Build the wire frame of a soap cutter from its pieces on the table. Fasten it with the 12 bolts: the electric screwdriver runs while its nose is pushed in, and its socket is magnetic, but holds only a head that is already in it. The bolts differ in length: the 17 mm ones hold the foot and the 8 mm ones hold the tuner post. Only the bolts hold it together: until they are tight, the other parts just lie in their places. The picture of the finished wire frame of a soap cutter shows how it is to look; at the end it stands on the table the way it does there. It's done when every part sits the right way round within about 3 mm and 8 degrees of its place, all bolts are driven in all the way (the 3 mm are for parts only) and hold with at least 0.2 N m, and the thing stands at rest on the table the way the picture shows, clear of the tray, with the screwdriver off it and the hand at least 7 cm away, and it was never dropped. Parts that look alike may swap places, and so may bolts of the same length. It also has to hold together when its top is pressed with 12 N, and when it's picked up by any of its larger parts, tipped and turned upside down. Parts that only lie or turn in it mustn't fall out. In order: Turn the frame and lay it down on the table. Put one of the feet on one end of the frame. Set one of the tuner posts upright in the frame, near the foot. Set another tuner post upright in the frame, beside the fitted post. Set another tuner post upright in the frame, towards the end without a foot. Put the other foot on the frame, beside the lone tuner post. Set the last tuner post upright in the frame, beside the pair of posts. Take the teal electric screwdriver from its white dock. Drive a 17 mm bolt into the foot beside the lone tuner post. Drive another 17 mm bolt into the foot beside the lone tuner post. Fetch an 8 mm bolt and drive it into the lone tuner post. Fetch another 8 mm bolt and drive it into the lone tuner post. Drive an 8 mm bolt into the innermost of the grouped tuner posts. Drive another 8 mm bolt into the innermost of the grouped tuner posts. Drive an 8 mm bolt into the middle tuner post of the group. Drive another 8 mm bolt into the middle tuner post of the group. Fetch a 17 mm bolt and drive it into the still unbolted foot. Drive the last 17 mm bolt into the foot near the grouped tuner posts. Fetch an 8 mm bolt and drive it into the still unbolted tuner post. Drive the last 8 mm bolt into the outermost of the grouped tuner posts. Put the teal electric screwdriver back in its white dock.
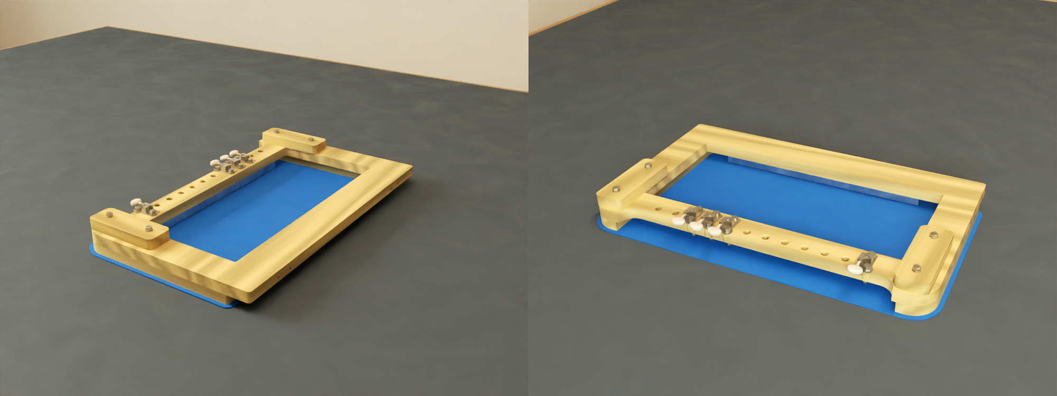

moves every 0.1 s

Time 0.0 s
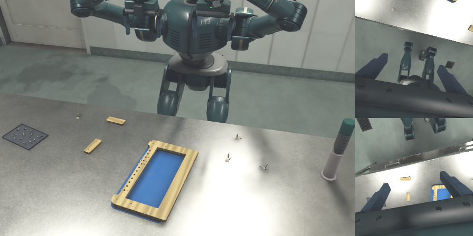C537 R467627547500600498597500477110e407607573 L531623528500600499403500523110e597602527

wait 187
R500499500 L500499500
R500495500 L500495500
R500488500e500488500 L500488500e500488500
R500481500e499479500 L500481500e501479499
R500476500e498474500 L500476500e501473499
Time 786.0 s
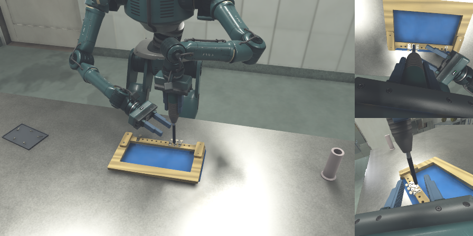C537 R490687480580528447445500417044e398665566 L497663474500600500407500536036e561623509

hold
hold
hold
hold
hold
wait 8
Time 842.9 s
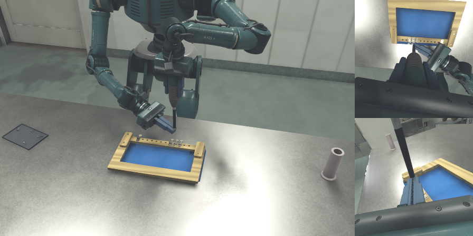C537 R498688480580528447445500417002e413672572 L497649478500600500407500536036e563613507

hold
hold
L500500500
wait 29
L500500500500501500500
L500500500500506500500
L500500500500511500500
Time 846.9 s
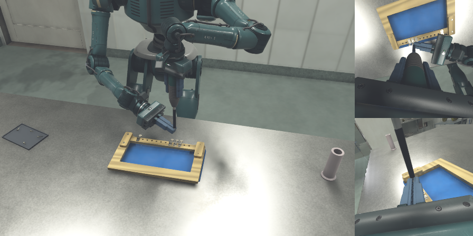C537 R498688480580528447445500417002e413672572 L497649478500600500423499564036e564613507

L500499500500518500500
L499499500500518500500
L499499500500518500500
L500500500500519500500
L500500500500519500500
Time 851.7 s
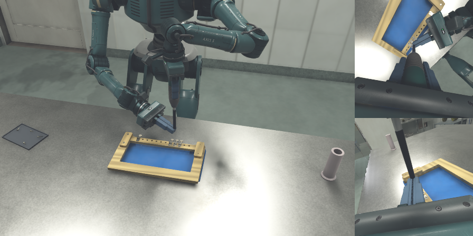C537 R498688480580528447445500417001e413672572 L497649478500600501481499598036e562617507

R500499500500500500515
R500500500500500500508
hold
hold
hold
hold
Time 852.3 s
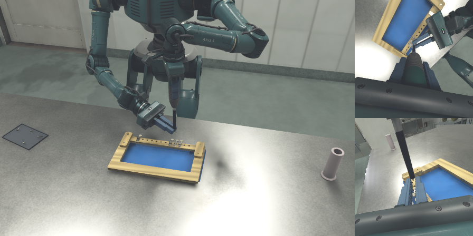C537 R498688480580528447445500417008e413672572 L497650478500600501481499598036e562617507

R500500501500500500536 L500497500e502495500
R498500502
R495500504 L500497500
R490501506
R485501509
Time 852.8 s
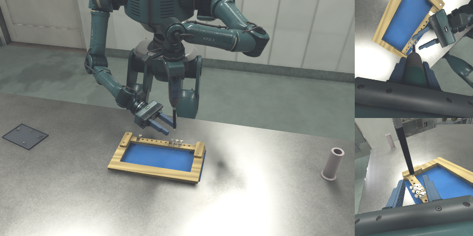C537 R495688482580528447445500417044e411672574 L497649478500600501481499598036e563616507

R486500510 L500502500
R489500508 L500508500e503498501
R494500504 L500516500e505497502
L500521500
L500523500
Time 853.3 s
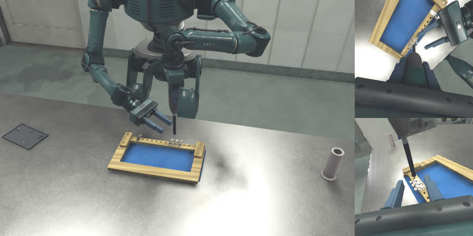C537 R491688484580528447445500417044e407672577 L497657478500600501481499598036e564616508

L500520500e502506502
L500513500
L500506500
L500502500
L500502500
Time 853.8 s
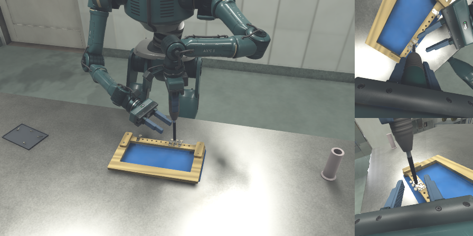C537 R491688484580528447445500417044e407672577 L497663478500600501481499598036e564618509

hold
L500500501
hold
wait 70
L500500501
L500501501
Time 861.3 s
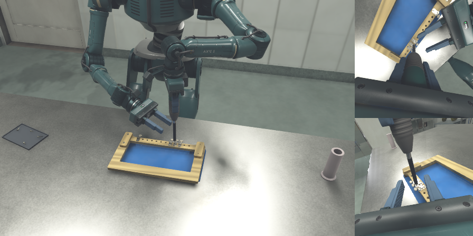C537 R491688484580528447445500417044e407672577 L497663478500600501481499598036e565619509

L500501500
L500501500
hold
L500500500
L500500500
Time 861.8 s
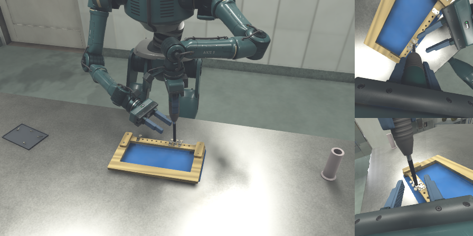C537 R491688484580528447445500417044e407672577 L497664478500600501481499598036e565619509

L500501500
L500501500
L500501500
hold
hold
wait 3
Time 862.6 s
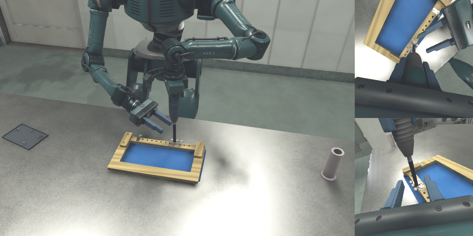C537 R491688484580528447445500417044e407672577 L497665478500600501481499598036e564620509

Le497517503
hold
hold
hold
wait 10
L500502500
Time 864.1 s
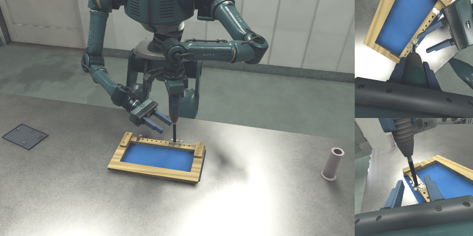C537 R491688484580528447445500417044e407673577 L497665478500600501481499598036e564624510

L500504500
hold
L500504500
L500504500
L500504500
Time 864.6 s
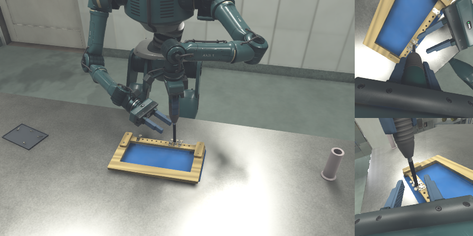C537 R491688484580528447445499417044e407673577 L497666478500600501481499598036e564624510

hold
hold
hold
hold
Le499508502
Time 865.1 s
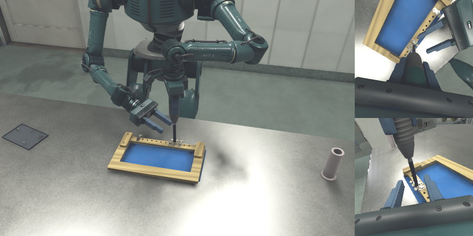C537 R491688484580528447445499417044e407673577 L497666478500600501481499598036e564624510

L500504500
L500505500
hold
R499501500501500500462 L500504500
R499502499502500502500 L500505500
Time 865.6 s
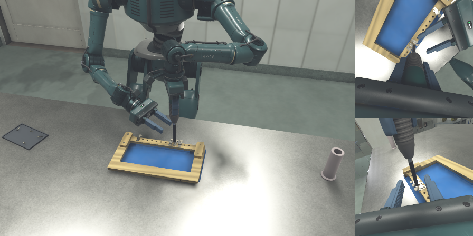C537 R491688484580528447445500417042e407673577 L497666478499600501481499598036e563626510

R499503497503500505500
R500504495505500508500
R499506494508500511500 L500505500
R498507493509500513500
R498508493510500514500
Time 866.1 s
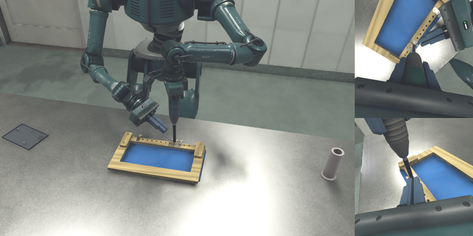C537 R490690482574546451445500417003e408671571 L497667478500600501481499598036e563626510

R498508493510500515500
R497508493509500515500 L500505500
R497510493509500513500
R497514495507500510500
R498516497504500506500 L500505500
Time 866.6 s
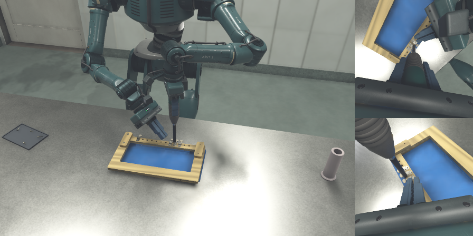C537 R489695478561569460445500417003e412665561 L497667478500600501481499598036e563626510

R500515499
R501510500
R500507500
L500505501
hold
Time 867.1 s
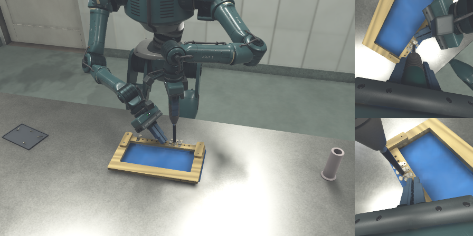C537 R489700478558571461445500417003e413665561 L497667478500600500481500598036e563626510

L500505500500501500500
L500506500
hold
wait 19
L501505499
L500501500
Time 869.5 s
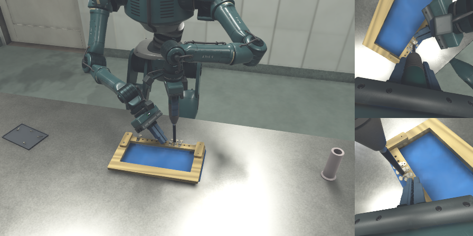C537 R489700478558571461445500417003e413665561 L497667478500600500482500598036e563626510

L500496500
L500492500e501493498
R499502500 L501487500e503487497
R495499503 L503473499e504476495
R488493508 L508466498e508470496
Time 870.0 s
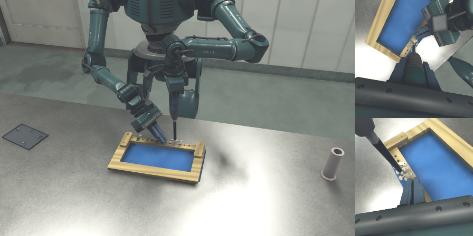C537 R488700478558572462445500417003e412665561 L497661478500600501482499598036e564621509

R478484514501501500500 L523469494
R469480518503503500507 L538475491
R463481517507507499500 L544479490
R459485514512511498500 L541482491
R455493508517517497500e483499511 L530487494
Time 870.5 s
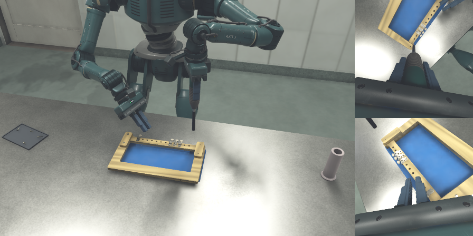C537 R471691486555575463437509423009e398666568 L515648474499600501482499598036e577612514

R454499504520522497500 L519492496
R452503503522525497500 L509496498
R451503503523527498500 L502498499
R449502504522528499500
R450500503520529499500
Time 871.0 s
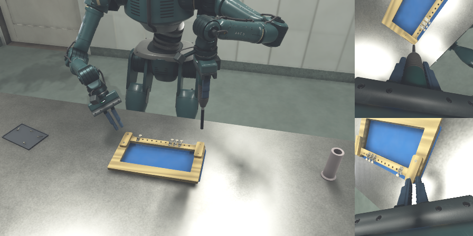C537 R448691487545585471413533463009e392664571 L521646473500600501482499598036e579611515

R449501503519530500500e492496501
R449501504519530501500
R450501504518530502500
R450501503517531502500
R451501503515532503500
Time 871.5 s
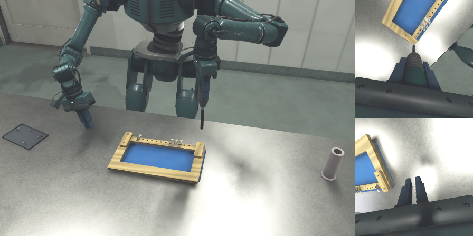C537 R417692488529594483412533534009e386661570 L521646473500600500482499598036e579611515

R450500503514532504500
R449500504513533505500e485488497
R449501505512533505500e479483498
R449501505511533506500
R452500504510532506500e483482496
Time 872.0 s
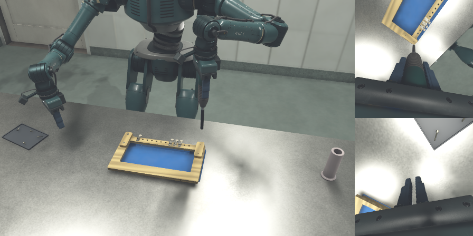C537 R392693490514599492443515581009e378654569 L520646473500600501482499598036e579611515

R456500503508530506500
R461503503506525506500
R472515503504518505500
R482524501502512504500
R492525501501506502500
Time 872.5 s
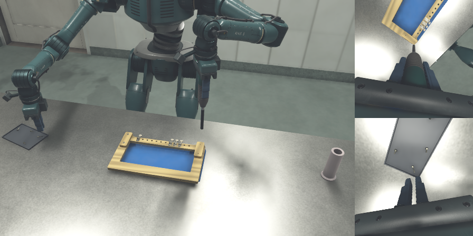C537 R371697491503600500485501599009e375650567 L521646473500600500482499598036e579611515

R497518501500502501500
R500509500
hold
R500500500
hold
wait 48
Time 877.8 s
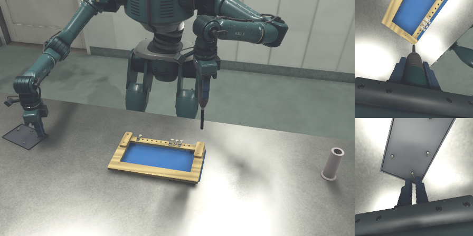C537 R370703491501600500488500599009e376651567 L521646473500600500482499598036e579611515

R500500500500500498500
R500500500501500495500
R500500500501500490500
R500501500501500486500
R500501500502499484500
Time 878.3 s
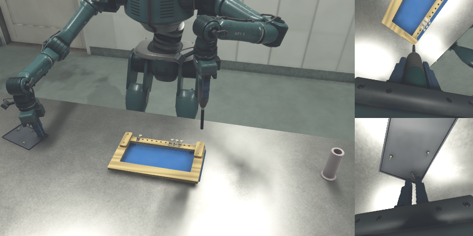C537 R370704491515599502488500599009e376650565 L521646473500600500482499598036e579611515

R501500501502499483500
R500499501502500484500
R500500501502500486500
R501502500501500490500
R501503500500499494500
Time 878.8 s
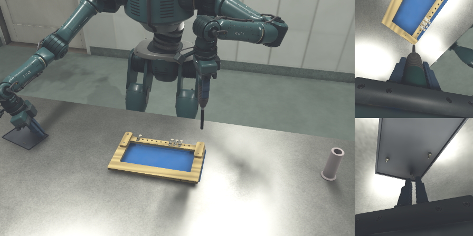C537 R370704492541591506487499599009e377644559 L520646473500600500482499598036e579611515

R500503500
R499503500500500499500
R499503500
R500501500
hold
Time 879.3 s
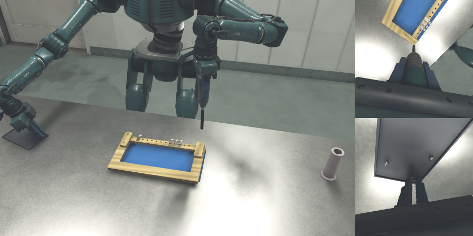C537 R370706491544590506487500599009e378643557 L520646473500600501482499598036e579611515

R500500500500500500503
R499500500500500500503
R500500500500500500494
hold
hold
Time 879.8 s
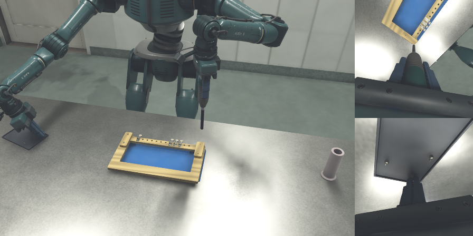C537 R370706491543590506487500599003e378643557 L521646473500600500482499598036e579611515

R498500500
R496500500500500501500
R495500500500500503500
R496501500499500506500
R497501500499500510500
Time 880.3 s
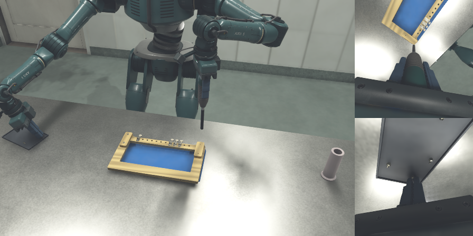C537 R368706491539592505487500599003e377644558 L521646473500600501482499598036e579611515

R497501500498500515500
R498501500498500517500
R499502500498500518500
R498501500498500516500
R498501500498500513500
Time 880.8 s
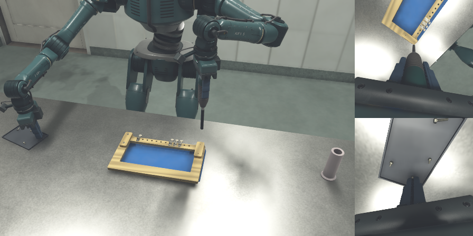C537 R367706491510599502487500599003e375649566 L521646473500600501482499598036e579611515

R499501500499500509500
R499502500
R499502500500500501500
hold
hold
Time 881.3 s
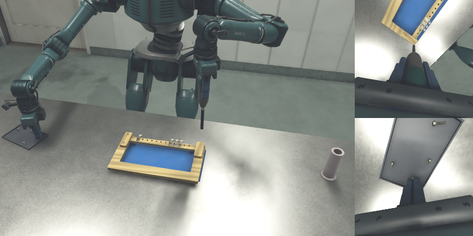C537 R367707491502600500487500599003e375650567 L521646473500600500482499598036e579611515

R500500501500500500495
hold
R500500500
hold
hold
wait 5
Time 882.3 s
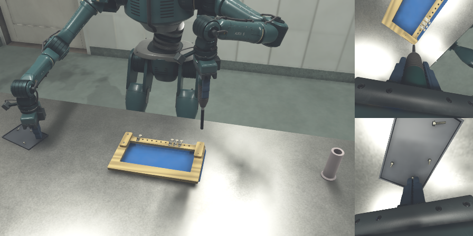C537 R367707491501600500487500599002e375650567 L521646473500600500482499598036e579611515

hold
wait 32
Re494495501
Re491491501
R500496500
R501489500
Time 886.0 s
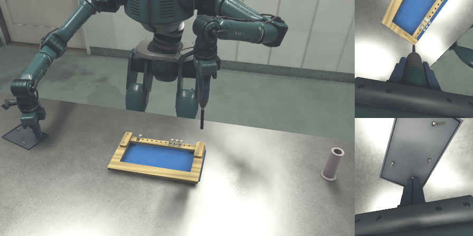C537 R367706491502600500487500599002e373648567 L520646473500600500482499598036e579611515

R505479499499498499500
R512471498498494497500
R524475497496488494500
R537488496493482492500
R548498495490478490500
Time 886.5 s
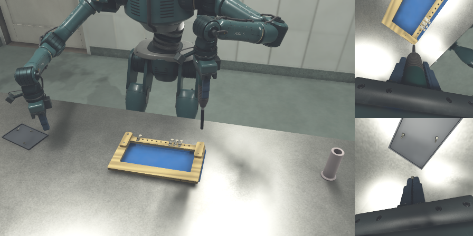C537 R380695489511599493466510594002e371647569 L521646473500600501482499598036e579611515

R553500494488476490500
R554499494487475490500
R555499494486475491500
R554499494485476492500
R555499494483476492500
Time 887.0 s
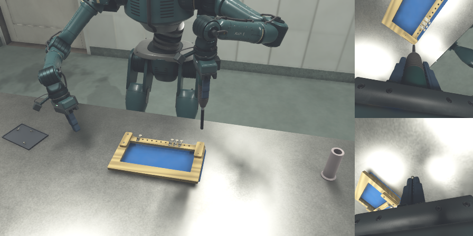C537 R410695486534592479433539563002e375653572 L521646473500600501482499598036e579611515

R553498494482477493500
R554498494481477494500
R553497495480478495500
R554497495478479495500
R553497495477481496500
